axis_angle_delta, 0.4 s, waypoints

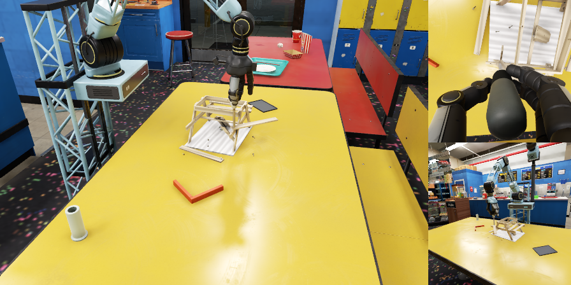R 644 -113 243, -5 3 -100, 21 98 2, 24, tips 0 -21 175, 30 20 177, 0 26 178, -30 95 176. Base. Camera 729 -1325 729, -13 86 -49, 99 14 -1

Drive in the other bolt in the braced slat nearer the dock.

position: 0.0 0.3 0.1; rotation: 0.02 0.01 1.00 16.5; gripper: 0.9; thumb: 0.0 2.4 -1.0; index: 0.0 -1.9 -0.8; middle: 0.0 -2.2 -0.8
base: 0.0 0.0 0.0
